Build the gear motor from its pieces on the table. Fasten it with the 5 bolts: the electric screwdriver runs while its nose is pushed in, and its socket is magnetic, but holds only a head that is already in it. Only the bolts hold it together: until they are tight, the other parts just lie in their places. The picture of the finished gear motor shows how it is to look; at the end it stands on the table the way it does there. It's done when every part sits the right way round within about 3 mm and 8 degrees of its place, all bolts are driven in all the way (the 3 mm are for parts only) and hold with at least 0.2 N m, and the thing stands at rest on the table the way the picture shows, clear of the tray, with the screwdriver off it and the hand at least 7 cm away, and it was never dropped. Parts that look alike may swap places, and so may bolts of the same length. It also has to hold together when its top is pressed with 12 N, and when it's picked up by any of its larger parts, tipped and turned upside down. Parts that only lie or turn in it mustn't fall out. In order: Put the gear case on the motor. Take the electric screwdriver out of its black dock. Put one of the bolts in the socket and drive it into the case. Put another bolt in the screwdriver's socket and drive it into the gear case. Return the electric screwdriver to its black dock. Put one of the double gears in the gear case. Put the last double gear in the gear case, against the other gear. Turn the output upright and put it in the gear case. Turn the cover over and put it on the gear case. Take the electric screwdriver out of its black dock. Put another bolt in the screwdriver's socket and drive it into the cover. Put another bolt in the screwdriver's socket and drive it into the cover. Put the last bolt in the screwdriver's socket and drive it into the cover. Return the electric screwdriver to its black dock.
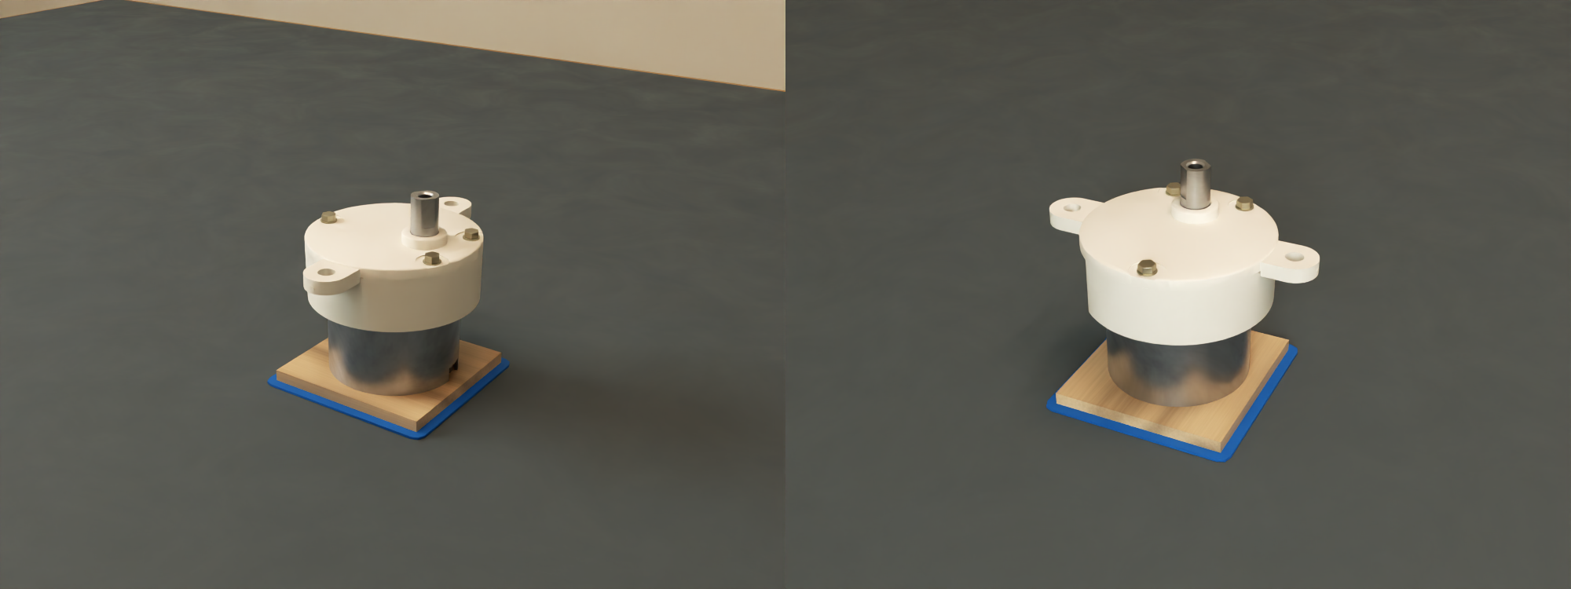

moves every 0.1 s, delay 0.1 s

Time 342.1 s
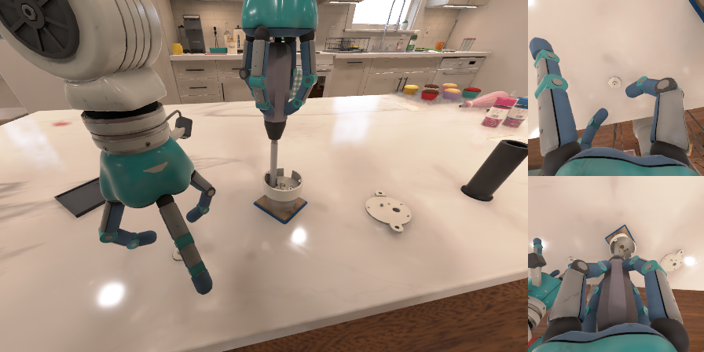C537 R504516322499600501587501450025t500482622i520500623m500520622r482500622e576461309 L471548295499600500577501564038t500526611i593500611m500475611r404500608e404468292 E495535

Ri458497465m499459466r540497465
Ri458497465m499459466r540497465
Ri458497465m499459466r540497465
Ri458497465m499459466r540497465
Ri458497465m499459466r540497465
Ri458497465m499459466r540497465
Ri458497465m499459466r540497465
Ri458497465m499459466r540497465
Ri458497465m499459466r540497465
Ri458497465m499459466r540497465
R501501498i458497465m499459466r540497465
R501498498i458497465m499459466r540497465
R501496499i458497465m499459466r540497465
R501495499i458497465m499459466r540497465
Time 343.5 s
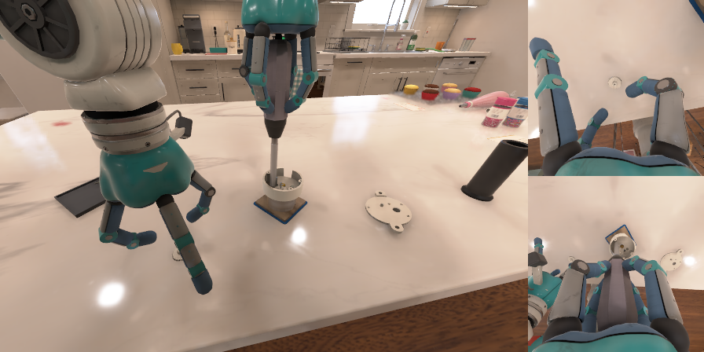C537 R505514322499600501586501450025t500482622i520500623m500520622r482500622e576460309 L471548295499600500577501564038t500526611i593500611m500475611r404500608e404468292 E495535

R500494499i458497464m499459465r540497464
R500492499i458497464m499459465r540497464
Ri458497464m499459465r540497464
Ri458497464m499459465r540497464
Ri458497464m499459465r540497464
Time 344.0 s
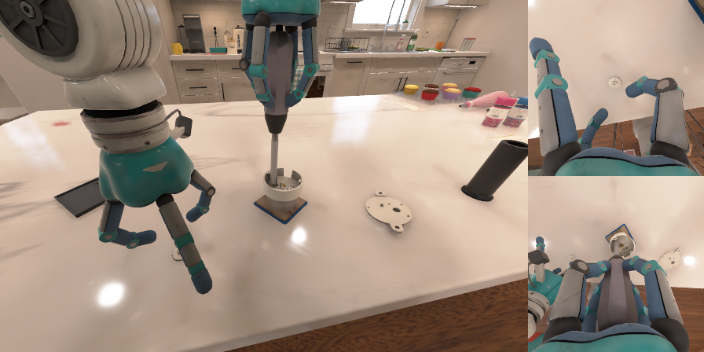C537 R505513322499600501586501450025t500482622i520500623m500520622r482500622e576459309 L471548295499600500577501564038t500526611i593500611m500475611r404500608e404467292 E495535

Ri458497464m499459465r540497464
Ri458497464m499459465r540497464
Ri458497465m499459466r540497464
Ri458497465m499459466r540497464
Ri458497464m499459465r540497464
Ri458497464m499459465r540497464
Ri458497464m499459465r540497464
Ri458497465m499459466r540497464
Ri458497465m499459466r540497464
Ri458497465m499459466r540497464
Ri458497464m499459465r540497464
Ri458497464m499459465r540497464
Ri458497465m499459466r540497464
Ri458497465m499459466r540497464
Ri458497465m499459466r540497464
Ri458497465m499459466r540497464
Ri458497465m499459466r540497464
Ri458497465m499459466r540497464
Ri458497465m499459466r540497464
Ri458497465m499459466r540497464
Ri458497465m499459466r540497464
Ri458497465m499459466r540497464
Ri458497465m499459466r540497464
Ri458497465m499459466r540497464
Ri458497465m499459466r540497464
Ri458497465m499459466r540497464
Ri458497465m499459466r540497464
Ri458497465m499459466r540497464
Ri458497465m499459466r540497464
Ri458497465m499459466r540497464
Ri458497465m499459466r540497464
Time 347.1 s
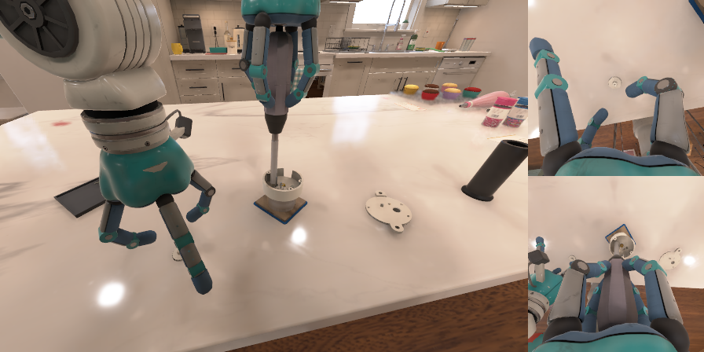C537 R505513322499600501586501450025t500482622i520500623m500520622r482500622e576459308 L471548295499600500577501564038t500526611i593500611m500475611r404500608e404467292 E495535

Ri458497465m499459466r540497464
Ri458497465m499459466r540497464
Ri458497465m499459466r540497464
Ri458497465m499459466r540497464
Ri458497465m499459466r540497464
Ri458497465m499459466r540497464
Ri458497465m499459466r540497464
R500497499i458497465m499459466r540497464
R499490498i458497465m499459466r540497464
R499482498i458497465m499459466r540497464
R499473498i458497465m499459466r540497464
R502469499i458497465m499459466r540497464
R513471500i458497465m499459466r540497464
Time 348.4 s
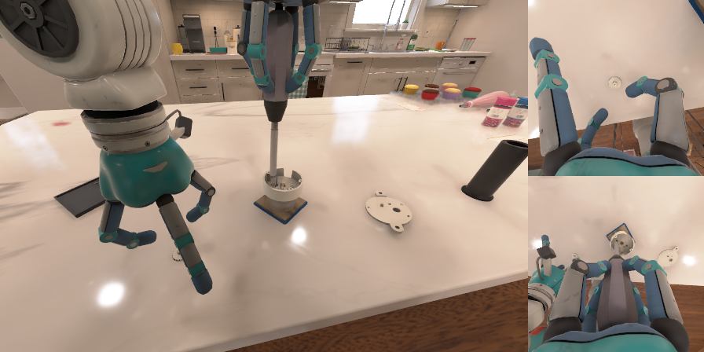C537 R504507321499600501586501450025t500482622i520500623m500520622r482500622e576456308 L471548295499600500577501564038t500526611i593500611m500475611r404500608e404467292 E495535

R527475500i458497465m499459466r540497464
R539481501i458497465m499459466r540497464
R544486502i458497465m499459466r540497464
R547490502i458497465m499459466r540497464
R548491502i458497465m499459466r540497464
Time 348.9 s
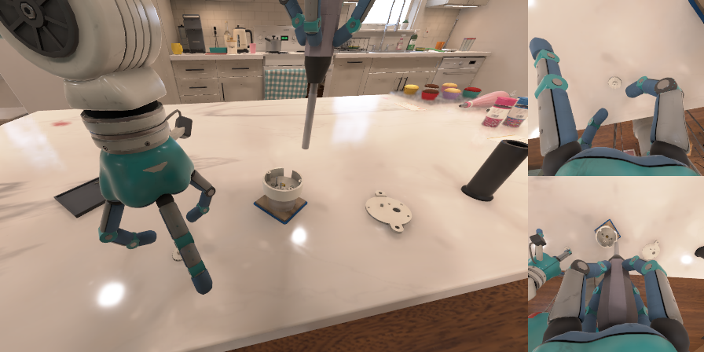C537 R522496323499600501586501450025t500482622i520500623m500520622r482500622e594450304 L471548295499600500577501564038t500526611i593500611m500475611r404500608e404467292 E495535

R547490503i458497465m499459466r540497464
R547490503i458497465m499459466r540497464
R547490503i458497465m499459466r540497464
R547491503i458497465m499459466r540497464
R547492503i458497465m499459466r540497464
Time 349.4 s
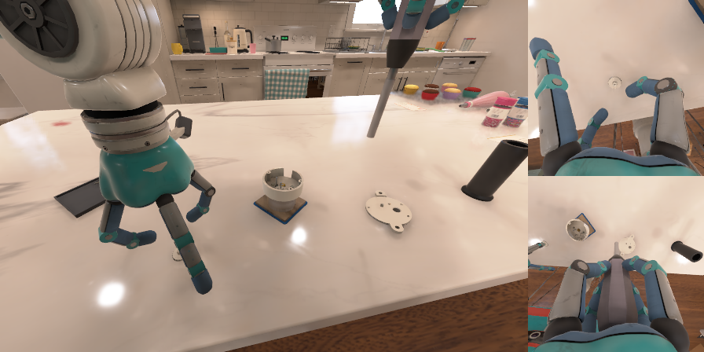C537 R548492325499600501586501450025t500482622i520500623m500520622r482500622e615450293 L471548295499600500577501564038t500526611i593500611m500475611r404500608e404467292 E495535

R548494502i458497465m499459466r540497464
R549495501i458497465m499459466r540497464
R548495501500500499500i458497465m499459466r540497464
R548496502i458497465m499459466r540497464
R549496503i458497465m499459466r540497464e520496474
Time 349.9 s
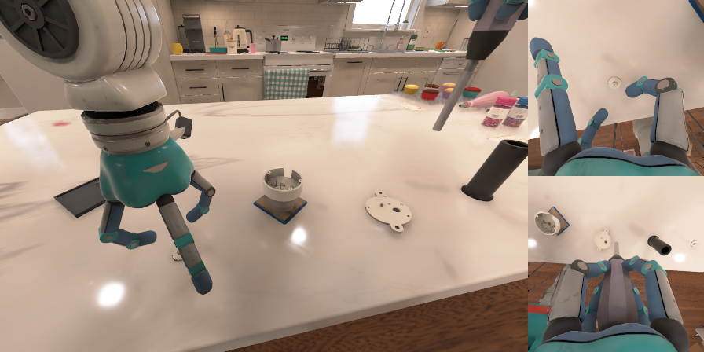C537 R574490326500600501586500450025t500482622i520500623m500520622r482500622e630450279 L471548295499600500577501564038t500526611i593500611m500475611r404500608e404468292 E495535

R550497503i458497465m499459466r540497464
R549497503i458497465m499459466r540497464
R546498502i458497465m499459466r540497464
R543498502499500499500i458497465m499459466r540497464
R535498500i458497465m499459466r540497464
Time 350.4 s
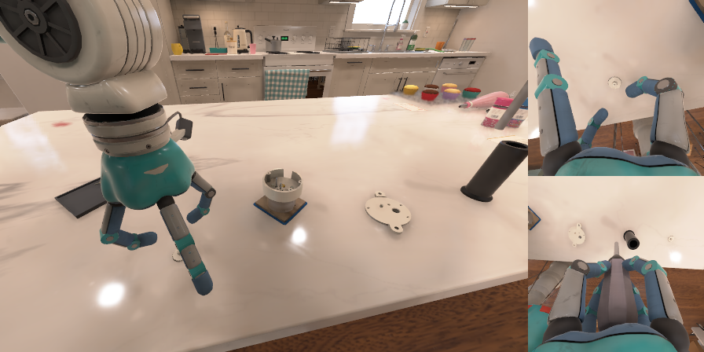C537 R600491328500600500586500450025t500482622i520500623m500520622r482500622e638449267 L471549295499600500577501564038t500526611i593500611m500475611r404500608e404468292 E495535

R525498499i458497465m499459466r540497464
R513498499i458497465m499459466r540497464
Ri458497465m499459466r540497464
Ri458497465m499459466r540497464
Ri458497465m499459466r540497464
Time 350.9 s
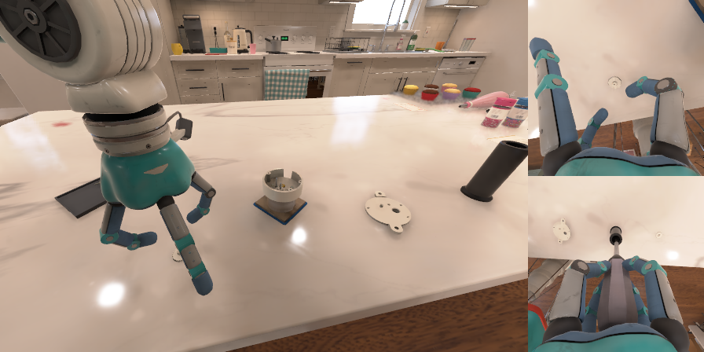C537 R609491329501600499586499450025t500482622i520500623m500520622r482500622e639449264 L471549295499600500577501564038t500526611i593500611m500475611r404500608e404468292 E495535

Ri458497465m499459466r540497464
Ri458497465m499459466r540497464
Ri458497465m499459466r540497464
Ri458497465m499459466r540497464
Ri458497465m499459466r540497464
Ri458497465m499459466r540497464
Ri458497465m499459466r540497464
Ri458497465m499459466r540497464
Ri458497465m499459466r540497464
Ri458497465m499459466r540497464
Ri458497465m499459466r540497464
Ri458497465m499459466r540497464
Ri458497465m499459466r540497464
Ri458497465m499459466r540497464
Ri458497465m499459466r540497464
Ri458497465m499459466r540497464
Ri458497465m499459466r540497464
Ri458497465m499459466r540497464
Ri458497465m499459466r540497464
Ri458497465m499459466r540497464
Ri458497465m499459466r540497464
Ri458497465m499459466r540497464
Ri458497465m499459466r540497464
Ri458497465m499459466r540497464
Ri458497465m499459466r540497464
Ri458497465m499459466r540497464
Ri458497465m499459466r540497464
Ri458497465m499459466r540497464
Ri458497465m499459466r540497464
Ri458497465m499459466r540497464
Ri458497465m499459466r540497464
R500500499501500500500i458497465m499459466r540497464
R499507499i458497465m499459466r540497464
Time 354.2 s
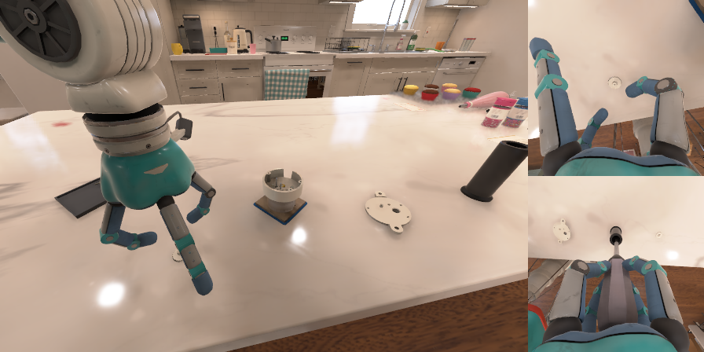C537 R609491329501600499586499450025t500482622i520500623m500520622r482500622e639449264 L471549295499600500577501564038t500526611i593500611m500475611r404500608e404468292 E495535

R499516498501500500500i458497465m499459466r540497464
R499525499501500500500i458497465m499459466r540497464
R500531499i458497465m499459466r540497464
R501534499i458497465m499459466r540497464
R501535499i458497465m499459466r540497464e502506500
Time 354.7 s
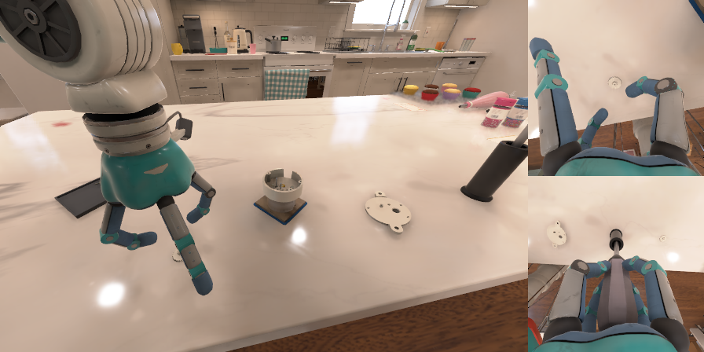C537 R609503329501600501586500450025t500482622i520500623m500520622r482500622e640452263 L471549295499600500577501564038t500526611i593500611m500475611r404500608e404468292 E495535

R500533498i458497465m499459466r540497464
R499528498i458497465m499459466r540497464
R499520498i458497465m499459466r540497464
R499511499i458497465m499459466r540497464
R500506499i458497465m499459466r540497464
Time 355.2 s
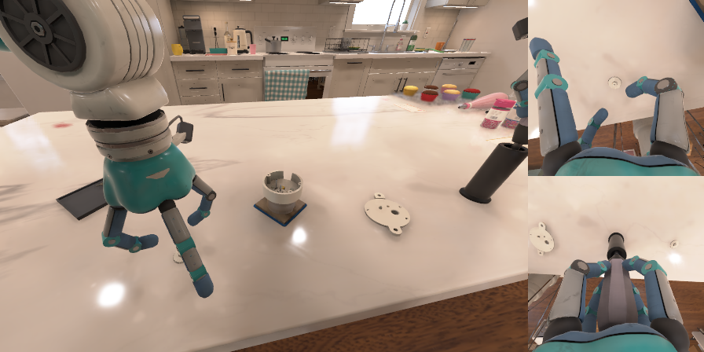C537 R609521329501600501586500450025t500482622i520500623m500520622r482500622e641457264 L471550295499600500577501564038t500526611i593500611m500475611r404500608e405469292 E495535

R500504500i458497465m499459466r540497464
R500504500i458497465m499459466r540497464
R499502499i458497465m499459466r540497464
R500499499i458497465m499459466r540497464
Ri458497465m499459466r540497464
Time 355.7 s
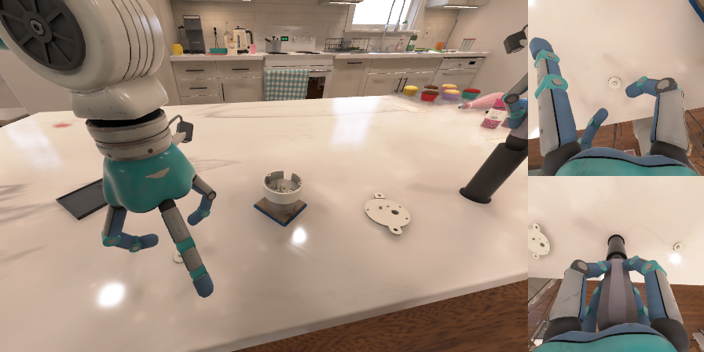C537 R609525329501600501586500450025t500482622i520500623m500520622r482500622e641458265 L471550295499600500577501564038t500526611i593500611m500475611r404500608e405468292 E495535

Ri458497465m499459466r540497464
Ri458497465m499459466r540497464
Ri458497465m499459466r540497464
Ri458497465m499459466r540497464
Ri458497465m499459466r540497464
Ri458497465m499459466r540497464
Ri458497465m499459466r540497464
R499498499t500518490i473498484m499474485r526498484
Rt500502499i497500499m500497499r503500499
Rt500499500i501500500m500501500r499500500
Rt500498500i502500500m500502500r498500500
R500499499t500497500i502500500m500502500r497500500
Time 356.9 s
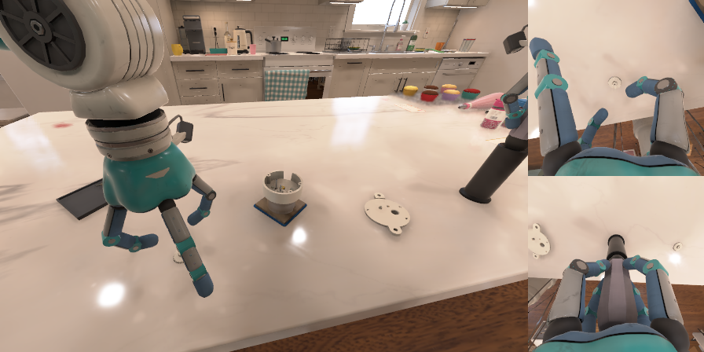C537 R609525329501600501586500450030t500479623i523500623m500522623r480500623e641458265 L471550295499600500577501564038t500526611i593500611m500475611r404500608e405469292 E495535

R500499499t500493500i506500500m500506500r493500500
Rt500485500i516500499m500516499r484500500
Rt500480500i519500499m500520499r479500500
Ri515500500m500515500
Rr490500500
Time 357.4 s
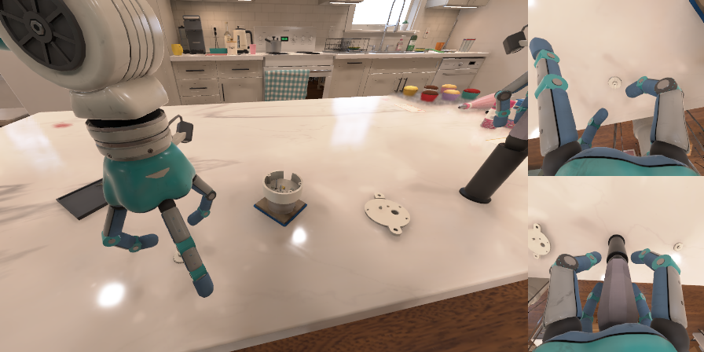C537 R609525329501600501587500450064t500461623i538500623m500538623r463500623e641458265 L471550295499600500577501564038t500526611i593500611m500475611r404500608e405469292 E495535

hold
hold
R500494499m500501500
R500485499
R500473499
R499462500
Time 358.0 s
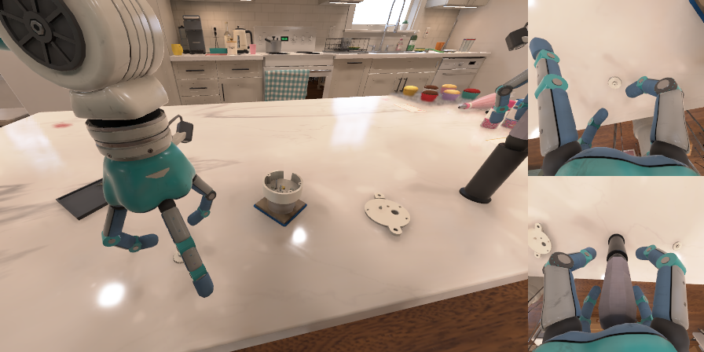C537 R609522329501600501586500450074t500457623i544500623m500543623r457500623e641457264 L471550295499600500577501564038t500526611i593500611m500475611r404500608e405468292 E495535

R499455500
R499454499
R499458499
R500467499
R501478499
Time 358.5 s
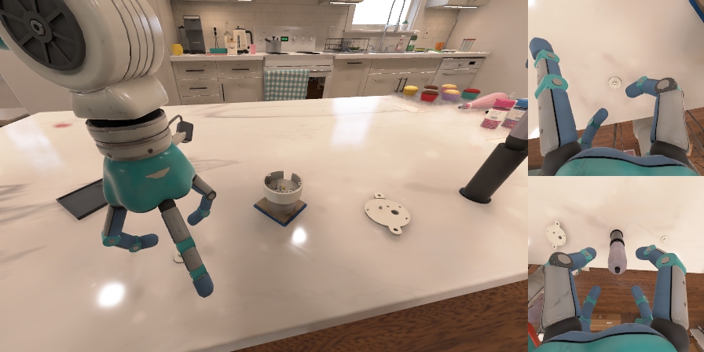C537 R608501329501600501587500450074t500456623i544500623m500543623r457500623e640452263 L471550295499600500577501564038t500526611i593500611m500475611r404500608e405468292 E495535

hold
R500496500
hold
hold
hold
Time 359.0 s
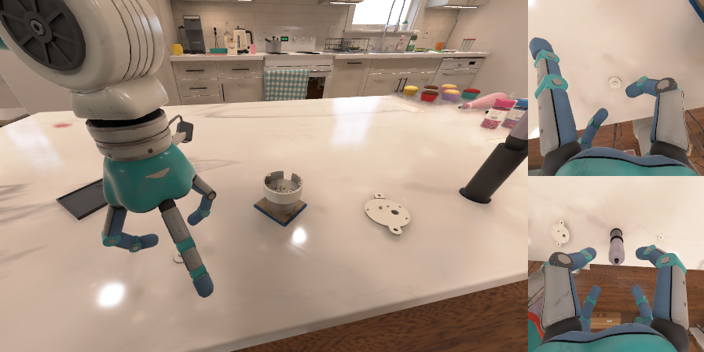C537 R609496329501600501586500450074t500456623i544500623m500543623r457500623e640451264 L471550295499600500577501564038t500526611i593500611m500475611r404500608e405468292 E495535

hold
hold
hold
hold
hold
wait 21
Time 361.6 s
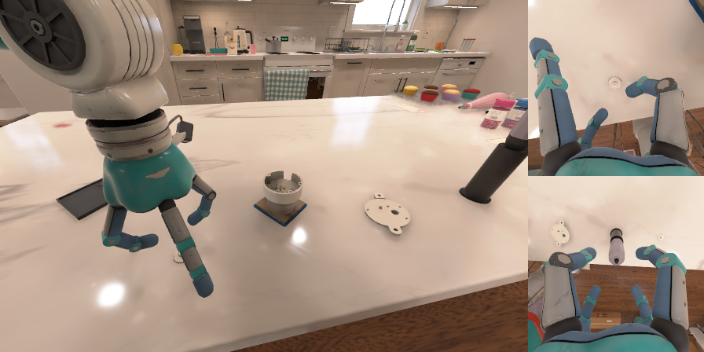C537 R609496329501600501586500450074t500456623i544500623m500543623r457500623e640451264 L471550295499600500577501564038t500526611i593500611m500475611r404500608e405469292 E495535

hold
hold
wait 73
L500499500500506500500
L500500500500514500500
L500500499500522500500
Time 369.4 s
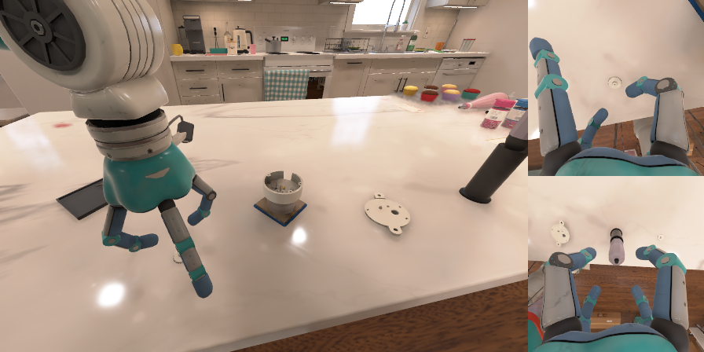C537 R609496329501600501586500450074t500456623i544500623m500543623r457500623e640451264 L471550295499600500579501561038t500526611i593500611m500475611r404500608e405468292 E495535

L499501499500528499500
L499502499500531499500
L499502499500533500500
L500502500500533500500
L501503500500533500500
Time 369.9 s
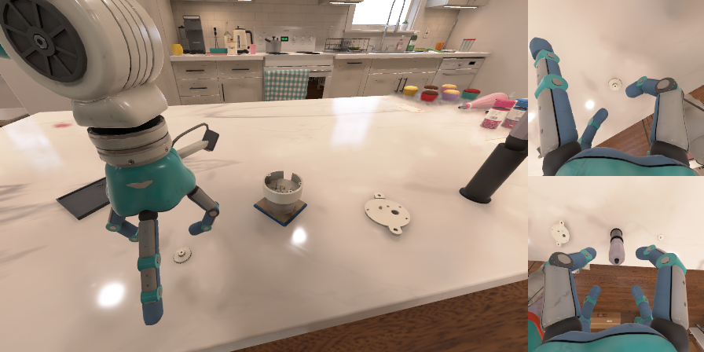C537 R609496329501600501586500450074t500456623i544500623m500543623r457500623e640451264 L471552295500600500599500514038t500526611i593500611m500475611r404500608e405468292 E495535

L500503500500533500500
L500503499500533500500
L500503499500533500500
L500502499500533500500
L500502499500533499500e504495501
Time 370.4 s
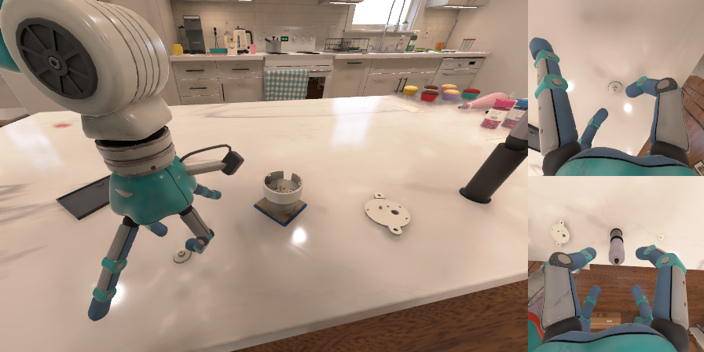C537 R609496329501600501586500450074t500456623i544500623m500543623r457500623e640451264 L471555295499600500586500448038t500526611i593500611m500475611r404500608e407468293 E495535

L500502499500533499500
L500502499500533500500
L500503499500533500500
L499502500500533500500
R500498499 L499502500500533500500
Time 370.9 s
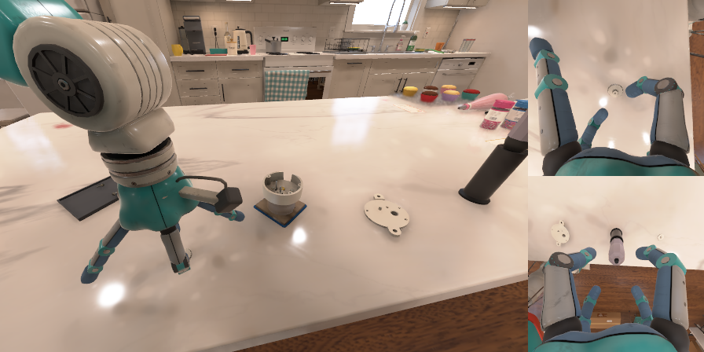C537 R609497329501600501586500450074t500456623i544500623m500543623r457500623e640451264 L471557295500600500545500411038t500526611i593500611m500475611r404500608e409467293 E495535

L499502500500533500500
L500502500500533500500
L500502500500533500500
L500502499500533500500
L500502499500531500500
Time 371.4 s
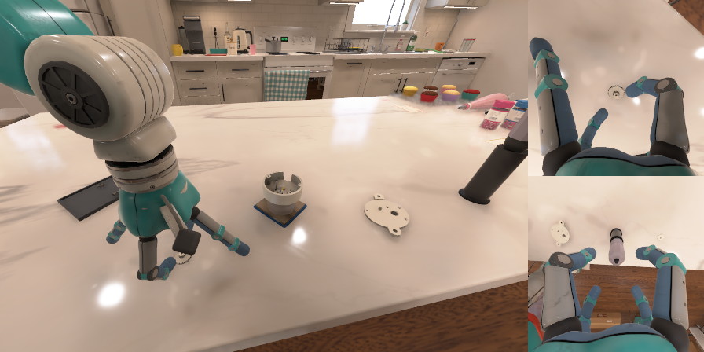C537 R609497329501600501586500450074t500456623i544500623m500543623r457500623e640451263 L470559295499600500479500402038t500526611i593500611m500475611r404500608e410466294 E495535

L500503499500527500500
L499507499500519500500
L499512499500509500500t500498500m500502500
L500509499500503500500t500494500m500505500
L500503500m500505500
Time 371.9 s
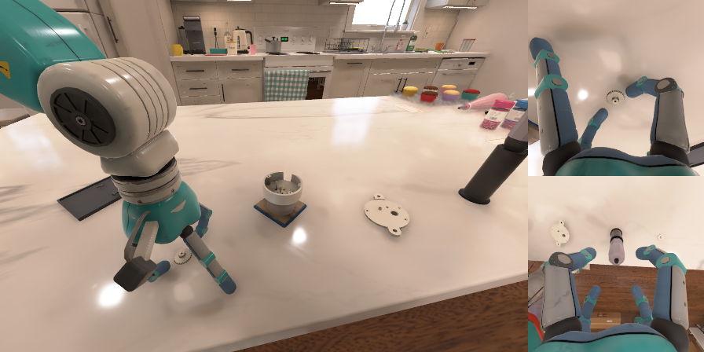C537 R609497329501600501586500450074t500456623i544500623m500543623r457500623e640451263 L470563295499600500447499415037t500525611i593500611m500475611r404500608e412467294 E495535

Lt500496500m500505500
Lt500497500m500505500
Lt500497500m500505500
Lt500497500m500505500
Lt500496500m500505500
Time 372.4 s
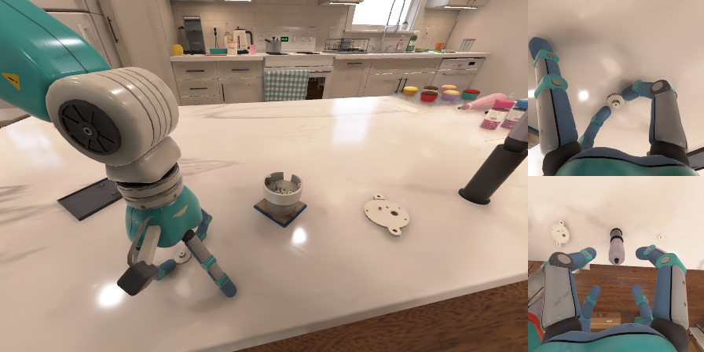C537 R609497329501600501586500450074t500456623i544500623m500543623r457500623e640451263 L470564295499600500446500416021t500518611i594500611m500483611r404500608e412468294 E495535

Lt500501500m500501500
Lt500499499i501500499m500504498r502500502
Lt500498498i498500501m500505497r505500504
Lt500496498i496500503m500505497r505500504
Li496500504r505500504
Li496500503r505500504
Lt500497499i496500503r505500504
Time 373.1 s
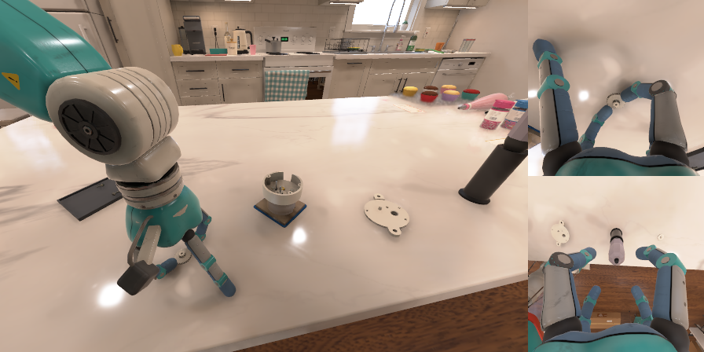C537 R609497329501600501586500450074t500456623i544500623m500543623r457500623e640451263 L470564295500600500446500416020t500518610i592500613m500484610r408500612e412468294 E495535

Li495500504r505500504
Lr505500504
hold
Lr505500504
hold
Lr504500503
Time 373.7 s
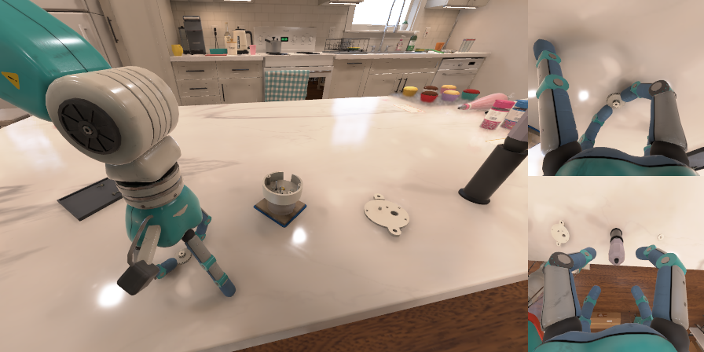C537 R609497329501600501586500450074t500456623i544500623m500543623r457500623e640451264 L470564295499600500446500416020t500517611i591500613m500484611r410500614e412468294 E495535

hold
L499495499
L499487499500500499500
L499478500498500496500m500505498
L499472502496500492500
L498472504493500488500
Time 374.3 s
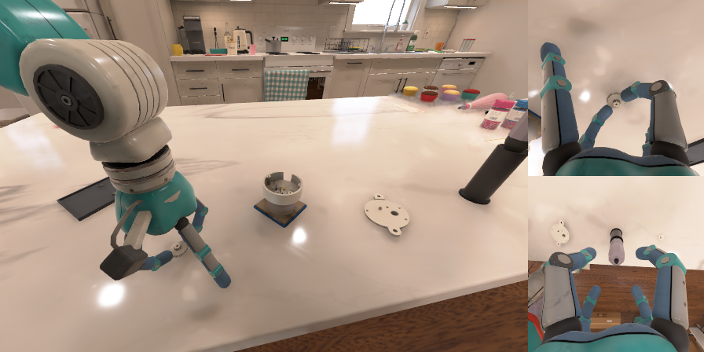C537 R609497329501600501586500450074t500456623i544500623m500543623r457500623e640451263 L470558295503600498446500416020t500518611i587500616m500484611r413500616e409465293 E495535

L497477505491499485500t500496498m500506497
L497482506491499484500
L496483506491500484500
L496483506491500484500
L496484506491500484500
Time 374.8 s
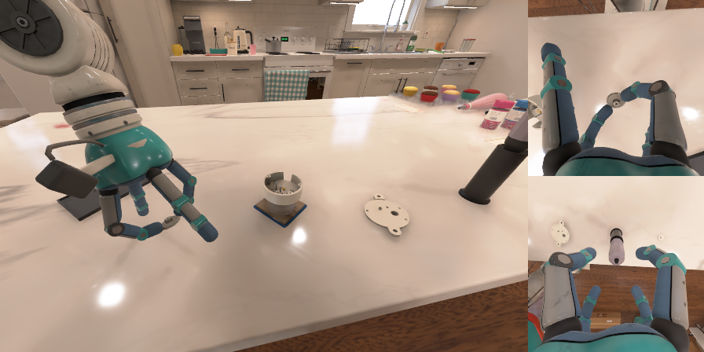C537 R609497329501600501586500450074t500456623i544500623m500543623r457500623e640451263 L469547298531594482446501416020t500517611i587500616m500484611r414500617e393464286 E495535

L496485506490501484500
L495485506490501484500
L496485505491500484500e485524486
L498485505492500484500e486542483
L498486505492500485500e492562479
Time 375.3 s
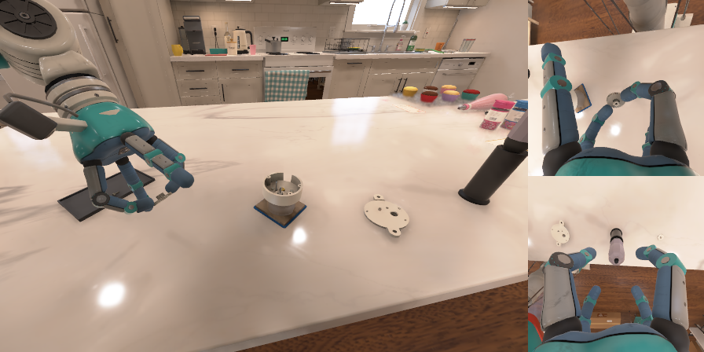C535 R607503327501600501587500450074t500456623i544500623m500543623r457500623e638457262 L466545299559574466447503415020t500517611i587500616m500484611r414500617e380485274 E495535

L497486505491500485500e501572477
L496485506491500484500e512567478
L497485506491500484500e521560481
L497485506491499484500e526549486
L497486506491499484500e527540490
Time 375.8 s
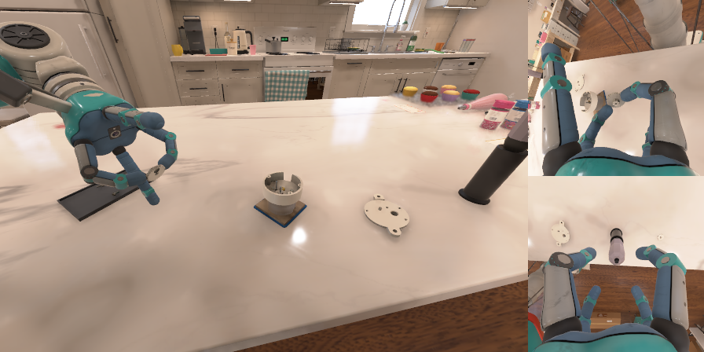C537 R609497329501600501586500450074t500456623i544500623m500543623r457500623e640451263 L466532304575550456448504415020t500517611i587500616m500484611r414500617e386507268 E495535

L497486505492500485500e525528494
L497488504493500488500e520518497
L498491503495500492500
L499495501e507505500
hold
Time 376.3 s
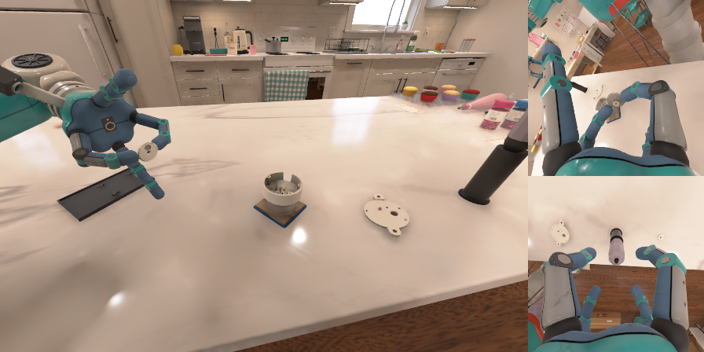C537 R609497329501600501586500450074t500456623i544500623m500543623r457500623e640451263 L465526307584526452449504414020t500517611i587500616m500484611r414500617e397521264 E495535

L501498499500500500500
hold
hold
hold
hold
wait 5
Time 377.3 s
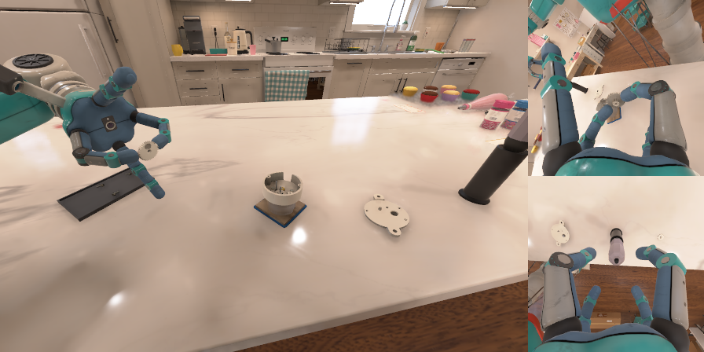C537 R609497329501600501586500450074t500456623i544500623m500543623r457500623e640451263 L465526306584526452449504414020t500517611i587500616m500484611r414500617e397522264 E495535

hold
hold
hold
hold
hold
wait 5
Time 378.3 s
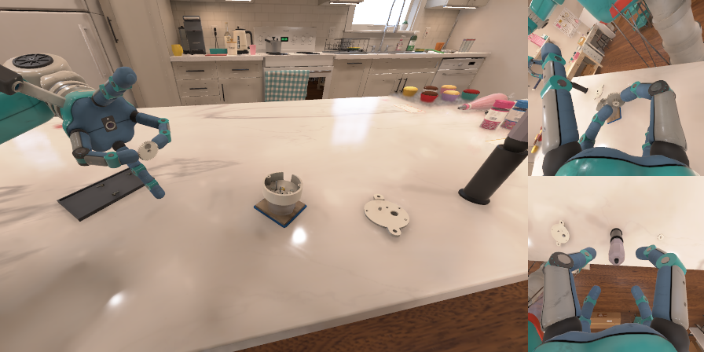C537 R609497329501600501586500450074t500456623i544500623m500543623r457500623e640451263 L465526306584526452449504414020t500517611i587500616m500484611r414500617e397522264 E495535

hold
hold
hold
hold
hold
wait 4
